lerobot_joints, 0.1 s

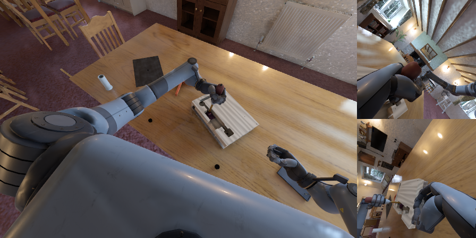R joints -39 54 11 114 133 -48 20, 361 -291 121, 8 100 -1, 86 -7 -50, 0, tips 18 39 108, 24 50 109, 6 44 73, -13 41 64. L joints 38 22 -31 70 128 -88 2, 459 -40 206, -91 -42 -1, -42 91 -1, 0, tips 38 -59 105, 24 -37 70, 6 -36 70, -12 -32 64. Torso joints 672. Base. Head 21 62. Camera 109 23 647, 44 17 -88, 36 -93 0
{"right_j1.pos": -38.9, "right_j2.pos": 54.0, "right_j3.pos": 10.6, "right_j4.pos": 113.8, "right_j5.pos": 132.5, "right_j6.pos": -48.1, "right_j7.pos": 20.2, "right_grip.pos": 0, "right_thumb_x.pos": 17.7, "right_thumb_y.pos": 39.4, "right_thumb_z.pos": 107.7, "right_index_x.pos": 24.2, "right_index_y.pos": 50.0, "right_index_z.pos": 109.0, "right_middle_x.pos": 5.6, "right_middle_y.pos": 43.6, "right_middle_z.pos": 73.0, "right_ring_x.pos": -13.2, "right_ring_y.pos": 40.9, "right_ring_z.pos": 64.4, "left_j1.pos": 38.2, "left_j2.pos": 21.8, "left_j3.pos": -31.4, "left_j4.pos": 69.8, "left_j5.pos": 127.6, "left_j6.pos": -88.2, "left_j7.pos": 2.1, "left_grip.pos": 0, "left_thumb_x.pos": 38.0, "left_thumb_y.pos": -58.7, "left_thumb_z.pos": 104.7, "left_index_x.pos": 24.1, "left_index_y.pos": -37.0, "left_index_z.pos": 70.2, "left_middle_x.pos": 5.6, "left_middle_y.pos": -35.9, "left_middle_z.pos": 69.6, "left_ring_x.pos": -12.4, "left_ring_y.pos": -31.9, "left_ring_z.pos": 64.3, "t1.pos": 671.7, "forward.pos": 0.0, "left.pos": 0.0, "turn_left.pos": 0.0, "pan.pos": 21.0, "tilt.pos": 62.2}

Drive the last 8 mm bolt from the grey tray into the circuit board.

{"right_j1.pos": -38.8, "right_j2.pos": 54.0, "right_j3.pos": 10.6, "right_j4.pos": 113.8, "right_j5.pos": 132.5, "right_j6.pos": -48.0, "right_j7.pos": 20.3, "right_grip.pos": 1, "right_thumb_x.pos": 16.7, "right_thumb_y.pos": 38.4, "right_thumb_z.pos": 107.7, "right_index_x.pos": 24.2, "right_index_y.pos": 52.0, "right_index_z.pos": 109.0, "right_middle_x.pos": 5.6, "right_middle_y.pos": 43.7, "right_middle_z.pos": 73.1, "right_ring_x.pos": -13.2, "right_ring_y.pos": 39.9, "right_ring_z.pos": 65.4, "left_j1.pos": 38.2, "left_j2.pos": 21.5, "left_j3.pos": -31.4, "left_j4.pos": 69.0, "left_j5.pos": 127.9, "left_j6.pos": -88.5, "left_j7.pos": 2.3, "left_grip.pos": 0, "left_thumb_x.pos": 37.0, "left_thumb_y.pos": -62.3, "left_thumb_z.pos": 103.0, "left_index_x.pos": 23.1, "left_index_y.pos": -44.0, "left_index_z.pos": 56.3, "left_middle_x.pos": 7.6, "left_middle_y.pos": -43.9, "left_middle_z.pos": 57.7, "left_ring_x.pos": -11.4, "left_ring_y.pos": -41.9, "left_ring_z.pos": 55.3, "t1.pos": 671.5, "forward.pos": 0.0, "left.pos": 0.0, "turn_left.pos": 0.0, "pan.pos": 21.0, "tilt.pos": 62.2}
